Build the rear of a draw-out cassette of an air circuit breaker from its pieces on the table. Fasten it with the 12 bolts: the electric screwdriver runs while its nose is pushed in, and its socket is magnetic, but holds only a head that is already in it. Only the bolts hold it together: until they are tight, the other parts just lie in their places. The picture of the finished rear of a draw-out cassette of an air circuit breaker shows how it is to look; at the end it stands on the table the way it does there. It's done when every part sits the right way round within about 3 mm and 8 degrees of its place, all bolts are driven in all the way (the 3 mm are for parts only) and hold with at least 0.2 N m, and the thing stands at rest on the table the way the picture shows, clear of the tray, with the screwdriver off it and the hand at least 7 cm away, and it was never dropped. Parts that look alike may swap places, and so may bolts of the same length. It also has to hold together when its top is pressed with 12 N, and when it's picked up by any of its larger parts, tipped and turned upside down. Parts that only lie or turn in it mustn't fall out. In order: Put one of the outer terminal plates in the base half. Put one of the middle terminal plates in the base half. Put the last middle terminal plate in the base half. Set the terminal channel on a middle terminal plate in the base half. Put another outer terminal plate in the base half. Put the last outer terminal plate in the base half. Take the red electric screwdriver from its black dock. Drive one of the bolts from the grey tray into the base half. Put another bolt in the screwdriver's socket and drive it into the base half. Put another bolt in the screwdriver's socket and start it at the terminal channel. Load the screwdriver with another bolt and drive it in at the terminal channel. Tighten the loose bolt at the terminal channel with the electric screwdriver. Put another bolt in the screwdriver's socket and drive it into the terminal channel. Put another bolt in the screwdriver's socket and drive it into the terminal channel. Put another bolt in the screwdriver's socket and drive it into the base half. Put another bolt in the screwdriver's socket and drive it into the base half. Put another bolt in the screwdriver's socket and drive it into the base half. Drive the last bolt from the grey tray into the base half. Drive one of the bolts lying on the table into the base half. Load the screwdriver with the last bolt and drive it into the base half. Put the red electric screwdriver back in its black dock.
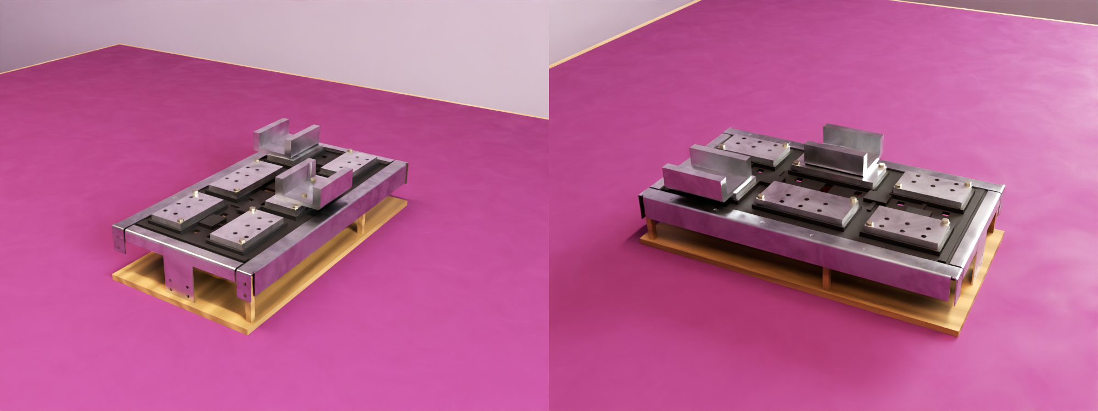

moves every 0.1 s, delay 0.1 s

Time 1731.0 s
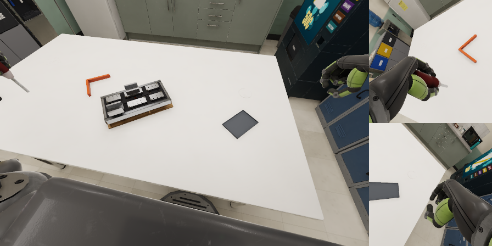C556 R602574327500600501504499600003t518534606i518560608m506543574r490540566l479539560e626568244 L333577361499600496529496404026t516478624i525438626m507437625r490457557l478458551e372559280 E512556

B501527500
B501535500
B501542500
B500548500
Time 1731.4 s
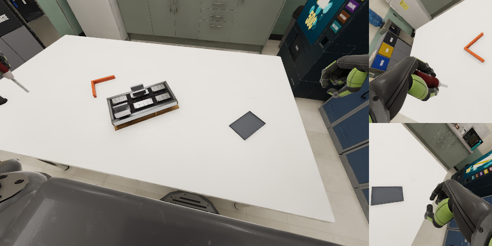C556 R602574327500600501504499600003t518534606i518560608m506543574r490540566l479539560e625568244 L333577361499600496529496404026t516478624i525438626m507437625r490457557l478458551e371559280 E512556

B501554501
B501558501
B501560500
B501561500
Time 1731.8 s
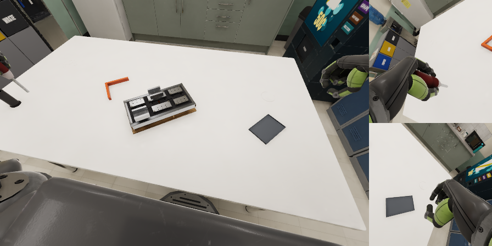C556 R602574327500600501504499600003t518534606i518560608m506543574r490540566l479539560e623568245 L333577361499600496529496404026t516478624i525438626m507437625r490457557l478458551e368559281 E512556

Lm499507497 B501562500
B501561501
B501558500
B501554500
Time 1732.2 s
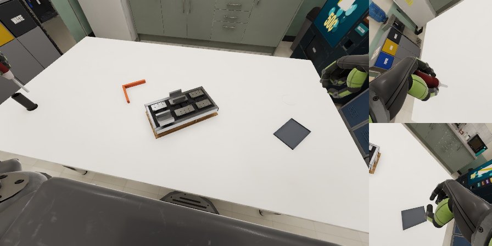C556 R602574327501600501504499600003t518534606i518560608m506543574r490540566l479539560e626568244 L333577361499600496529496404026t516478624i525438626m506437625r490457557l478458551e372559280 E512556

L503496498501500500500 B501549500
B501542501
B500535500
B500528500
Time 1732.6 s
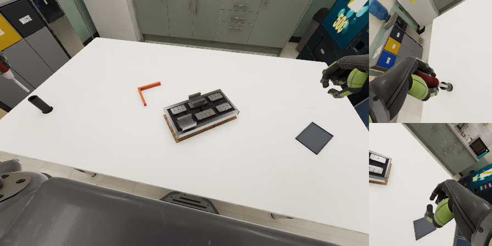C556 R603574326501600501504499600003t518534606i518560608m506543574r490540566l479539560e628568243 L334578361500600496529497404026t516478624i525438626m506437625r490457556l478458551e373559279 E512556

B500519500
B500510500
hold
hold
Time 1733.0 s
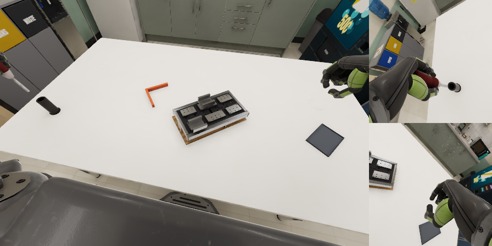C556 R603574326501600501504499600003t518534606i518560608m506543574r490540566l479539560e628568243 L334578361500600496529497404026t516478624i525438626m506437625r490457556l478458551e373559279 E512556

hold
hold
hold
Li497511496
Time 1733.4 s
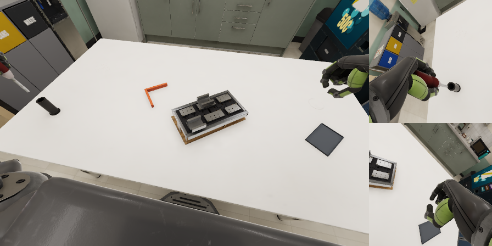C556 R602574326500600501504499600003t518534606i518560608m506543574r490540566l479539560e626568244 L333577361499600496529497404026t516478624i525438626m506437625r490457556l478458551e371559279 E512556

hold
hold
hold
hold
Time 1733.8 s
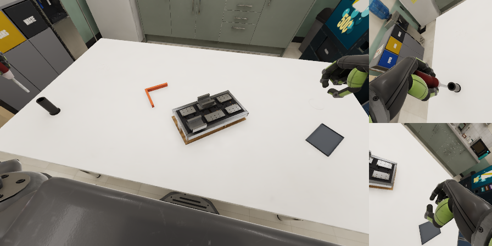C556 R602574326501600501504499600003t518534606i518560608m506543574r490540566l479539560e627568244 L333577361500600496529497404026t516478624i524438626m506437625r490457556l478458551e372559279 E512556

hold
hold
hold
Lt501483496
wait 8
Lt500483496
hold
Li499510496
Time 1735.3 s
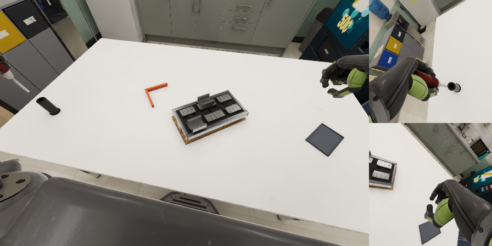C556 R602574326501600501504499600003t518534606i518560608m506543574r490540566l479539560e626568244 L333577361500600496529497404026t515478624i524438626m506437625r490457556l478458551e372559279 E512556

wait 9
Lt501483497
hold
hold
Lt501483496
hold
hold
Lt501484496
hold
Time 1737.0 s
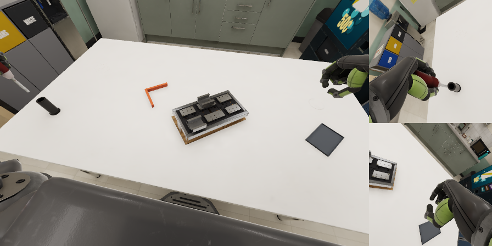C556 R602574326501600501504499600003t518534606i518560608m506543574r490540566l479539560e626568244 L333577361500600496529497404026t515478624i525438625m506437625r490457556l478458551e372559279 E512556

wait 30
Lt502483497
hold
Lt502483496i497511497
hold
hold
Lm500507498
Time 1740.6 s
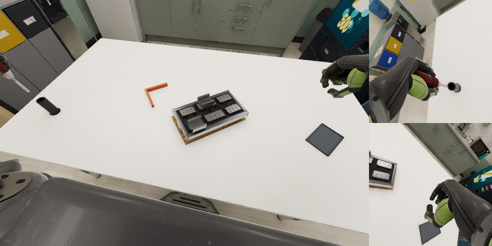C556 R602574326501600501504499600003t518534606i518560608m506543574r490540566l479539560e626568244 L333577361500600496529497404026t516478624i524438626m506437625r490457556l478458551e372559279 E512556

hold
Lt501483496
hold
Lm500507497
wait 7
Lt500483496
hold
hold
hold
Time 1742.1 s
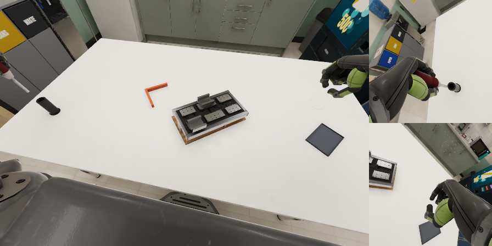C556 R602574326501600501504499600003t518534606i518560608m506543574r490540566l479539560e626568244 L333577361500600496529497404026t515478624i523438626m506437626r490457556l478458551e372559279 E512556

Li499510496
hold
hold
hold
hold
hold
hold
Lt501483496
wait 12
Li498510497
hold
hold
hold
E504499
E522493
E551482
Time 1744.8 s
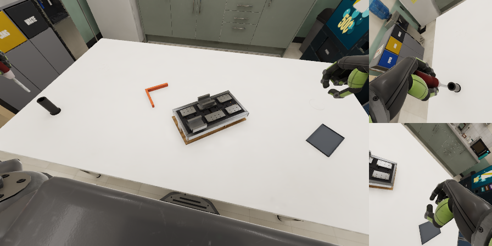C556 R603574325501600501505499600003t518534606i518560608m506543574r490540566l479539560e627568242 L335577362500600496528497404026t515478624i524438626m506437626r490457556l478458551e372559280 E512555

E585469
E614458
E633452
E637450
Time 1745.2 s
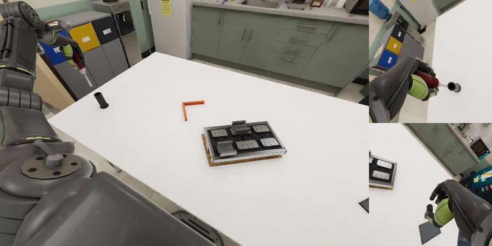C548 R630577280501600500540499592003t518534606i518560608m506543574r490540566l479539560e622570194 L392580410498600497492497400026t515478624i524438626m506437626r490457556l478458551e398562320 E533548

E627454
E604462
Lt502483496 E570475
hold
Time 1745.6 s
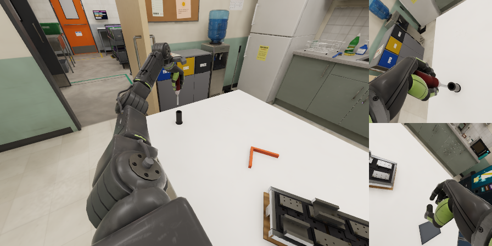C537 R637581204501600500581499559003t518534606i518560608m506543574r490540566l479539560e587574133 L497584436497600498443497418026t515478624i524438626m506437626r490457556l478458551e457566355 E564537

hold
Lt501483496
hold
hold
hold
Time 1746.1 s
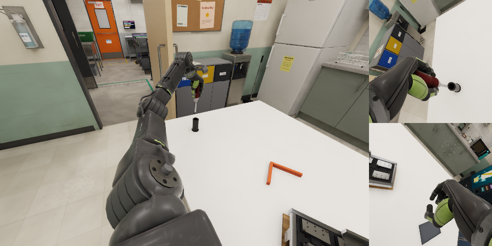C536 R634582192501600500586499552003t518534606i518560608m506543574r490540566l479539560e578575126 L515585435497600498436497423026t516478624i524438626m506437626r490457556l478458551e468567358 E568535

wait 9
L500497499
L501499499
L503507499
L503514500
L502514500
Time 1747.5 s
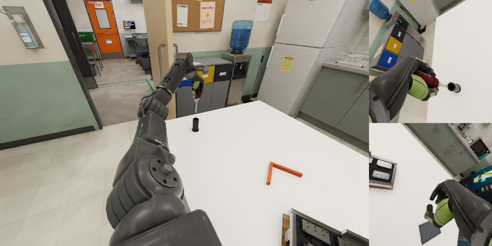C536 R634582192501600500586499552003t518534606i518560608m506543574r490540566l479539560e578575126 L516586435497600498436497423026t516478624i524438626m506437626r490457556l478458551e468567358 E568535

L501509499
L500504498
L500500498
hold
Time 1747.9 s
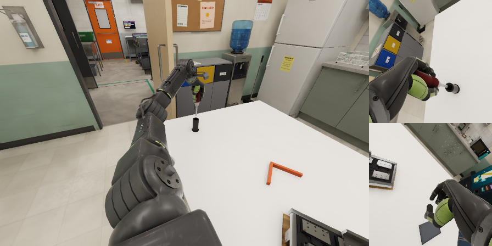C536 R634582192501600500586499552003t518534606i518560608m506543574r490540566l479539560e578575126 L517592435497600498436496423026t516478624i524438626m506437626r490457556l478458551e467569357 E568535

hold
Lt500483496
hold
hold
hold
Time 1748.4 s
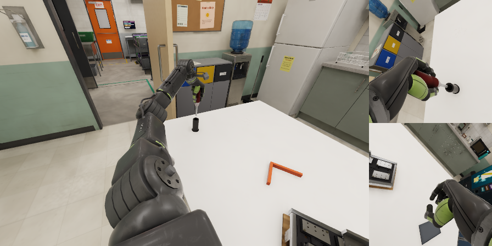C536 R634582192501600500586499552003t518534606i518560608m506543574r490540566l479539560e578575126 L517592435497600498436497423026t515478624i524438626m506437626r490457556l478458551e467569358 E568535

Lt501483496
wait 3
L499498498
L499500498
L499503498
L499509497501500500500
L498513497
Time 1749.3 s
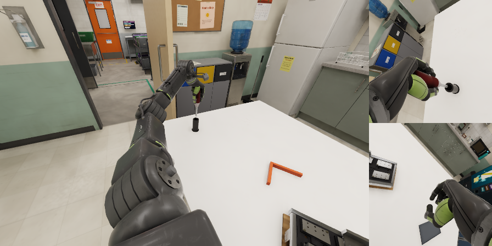C536 R634582192501600500586499552003t518534606i518560608m506543574r490540566l479539560e578575126 L517593435497600498436497423026t515478624i524438626m506437626r490457556l478458551e466570357 E568535

L498517497
L499519498
L499521498
L499521499
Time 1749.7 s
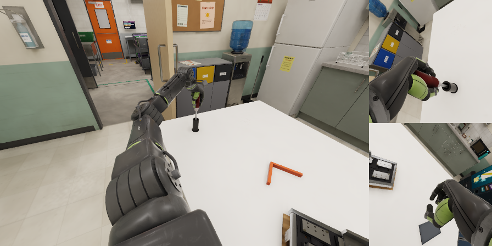C536 R634582192501600500586499552003t518534606i518560608m506543574r490540566l479539560e578575126 L516602435497600499436497423026t515478624i524438626m506437626r490457556l478458551e463572356 E568535

L500521499
L500518499
L499513498
L499507499
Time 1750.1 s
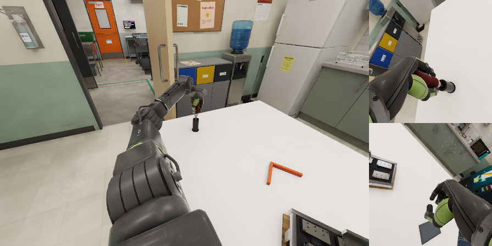C536 R634582192501600500586499552003t518534606i518560608m506543574r490540566l479539560e578575126 L516611435497600499436497423026t515478624i524438626m506437626r490457556l478458551e462577355 E568535

L500502499
L500499498
hold
hold
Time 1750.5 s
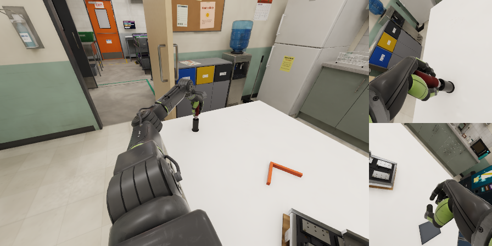C536 R634582192501600500586499552003t518534606i518560608m506543574r490540566l479539560e578575126 L516614435497600499436497423026t515478624i524438626m506437626r490457556l478458551e462578355 E568535

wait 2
L499499499
L499501499
L500502498
L500502498
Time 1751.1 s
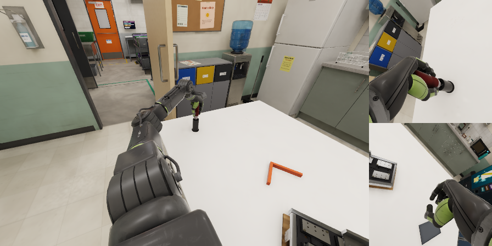C536 R634582192501600500586499552003t518534606i518560608m506543574r490540566l479539560e578575126 L516615435497600499436497423026t515478624i524438626m506437626r490457556l478458551e462578355 E568535

L499502499
L499502499
L499502499
L499502498
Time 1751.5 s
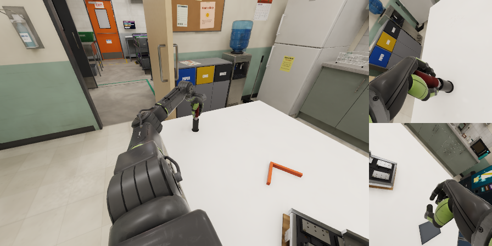C536 R634582192501600500586499552003t518534606i518560608m506543574r490540566l479539560e578575126 L516617435497600499436497423026t515478624i524438626m506437626r490457556l478458551e462579354 E568535

L499501498
L499500499
hold
L499497499
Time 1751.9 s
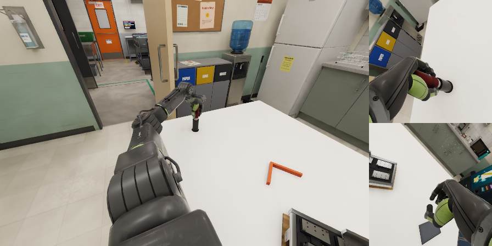C536 R634582192501600500586499552003t518534606i518560608m506543574r490540566l479539560e578575126 L516618435497600499436497423026t516478624i524438626m506437626r490457556l478458551e462580354 E568535

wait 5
Lt500483496
hold
hold
L499498499t500486497i498509498m500506498
Lt500494499i499504499m500503499
Lt500501500i500499500m500499500
Lt500503500i500497500m500497500
Lt500504500i500495500m500495500
Lt499505500i500489499m500490499r500501502l500500502
Li499491499m500493499r500504505l500501503
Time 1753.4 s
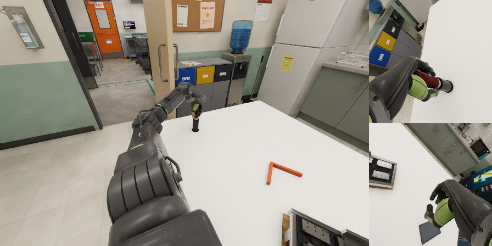C536 R634582192501600500586499552003t518534606i518560608m506543574r490540566l479539560e578575126 L516618435497600499436497423032t516481624i524435626m506434626r490457556l478458551e462580354 E568535

Li499495500r500502508l501502506
Lt499505500i499495500m500495500r500501507
Lt499511499i500491500m500491500r500500506l500500503
Lt499512499r500500504l500500502
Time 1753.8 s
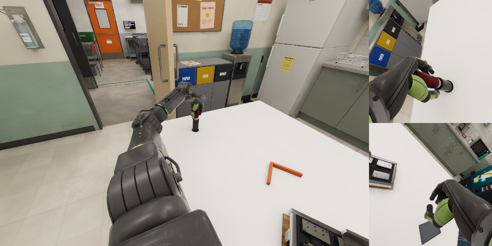C536 R634582192501600500586499552003t518534606i518560608m506543574r490540566l479539560e578575126 L516618435497600499436497423045t515486624i524426626m506426625r490460563l479460556e462580354 E568535

Lt500510499r500500502l500500502
Lt500507500i500497500m500497500l500501502
L499497499t500499500r500500499
L499495499t500496501i500499500
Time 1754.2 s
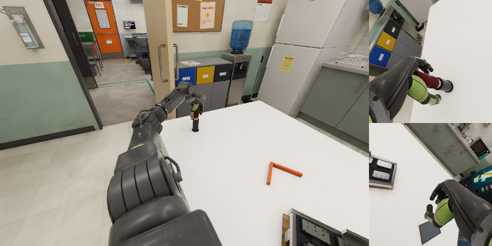C536 R634582192501600500586499552003t518534606i518560608m506543574r490540566l479539560e578575126 L516618435497600499436497423064t515497623i524418625m506418625r490460567l479460558e462580354 E568535

L500489499
L501483498t500495500
L500475499t500494500
L499469500
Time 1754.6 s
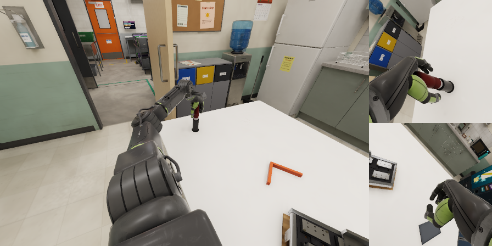C536 R634582192501600500586499552003t518534606i518560608m506543574r490540566l479539560e578575126 L516614435497600499436497423063t515494624i524417625m506417625r490460566l478461559e462578355 E568535

L498464500
L499461499
L499461498
L500463497
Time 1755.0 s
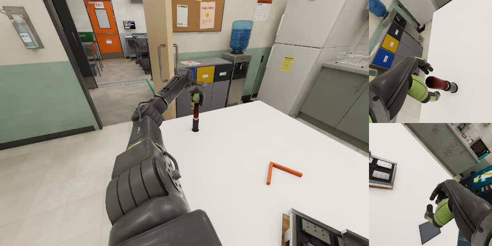C536 R634582192501600500586499552003t518534606i518560608m506543574r490540566l479539560e578575126 L516600435497600499436497423058t515490624i524417625m506417625r490460566l478461559e463572357 E568535

L500470498
L500479499
L499489499
L499495498
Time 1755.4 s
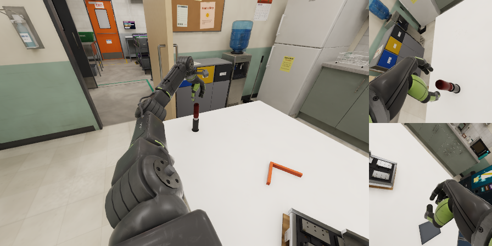C536 R634582192501600500586499552003t518534606i518560608m506543574r490540566l479539560e578575126 L516588435497600499436497423058t515490624i524417625m506417625r490460566l478461559e467568358 E568535

hold
hold
hold
hold
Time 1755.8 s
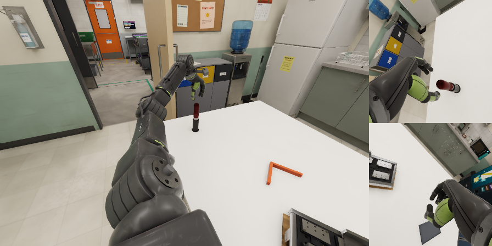C536 R634582192501600500586499552003t518534606i518560608m506543574r490540566l479539560e578575126 L516587435497600499436497423058t515490624i524417625m506417625r490460566l478461559e467567358 E568535

hold
hold
hold
hold
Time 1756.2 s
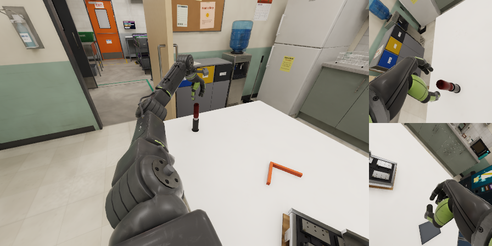C536 R634582192501600500586499552003t518534606i518560608m506543574r490540566l479539560e578575126 L516587435497600499436497423058t515490624i524417625m506417625r490460566l478461559e467567358 E568535

hold
hold
hold
hold
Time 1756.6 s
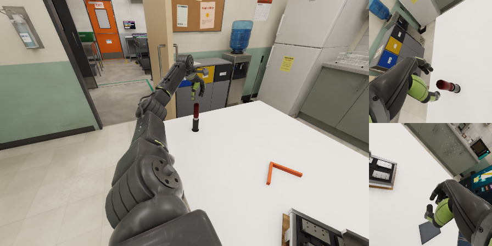C536 R634582192501600500586499552003t518534606i518560608m506543574r490540566l479539560e578575126 L516587435497600499436497423058t515490624i524417625m506417625r490460566l478461559e467567358 E568535

done
